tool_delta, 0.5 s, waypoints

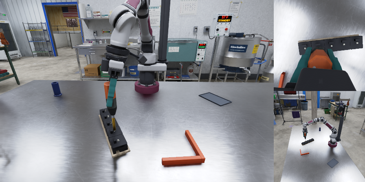R -95 210 409, -23 97 -4, -21 -1 98, 33. Camera 1137, 0 40 92, 100 1 0

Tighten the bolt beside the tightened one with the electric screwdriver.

R499501501501501500467
